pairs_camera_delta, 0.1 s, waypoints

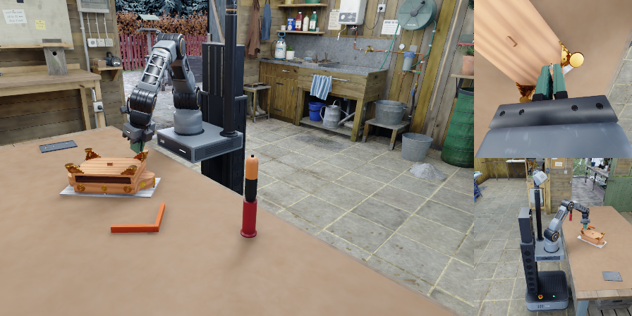R -351 -37 1107, -29 76 58, 54 -38 76, 6. Base. Camera 549, 3 -92 -39

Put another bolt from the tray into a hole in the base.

position x=+18 y=+26 z=-6 rotation rx=-1.9 ry=+1.9 rz=+3.2 grip=-6 | base forward=+0 left=+0 turn_left=+0.0
